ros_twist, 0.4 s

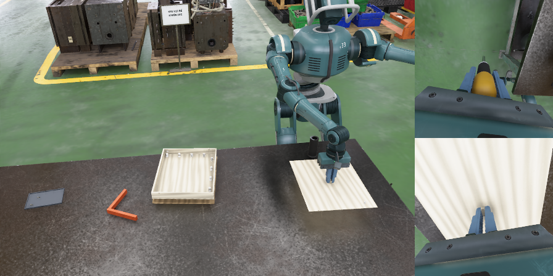R 627 -131 80, 0 0 -100, -4 -100 0, 7. L 543 375 241, 0 -1 -100, -17 -98 1, 36. Base. Camera 1710 -671 1035, -83 5 -55, 8 100 -4

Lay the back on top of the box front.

right_twist: {linear: {x: -0.009, y: 0.005, z: 0.113}, angular: {x: 0.00, y: 0.00, z: 0.13}}
right_gripper: {position: 0.000}
left_twist: {linear: {x: 0.000, y: 0.000, z: 0.009}, angular: {x: 0.00, y: 0.00, z: 0.00}}
left_gripper: {position: 0.000}
cmd_vel: {linear: {x: 0.000, y: 0.000}, angular: {z: 0.000}}
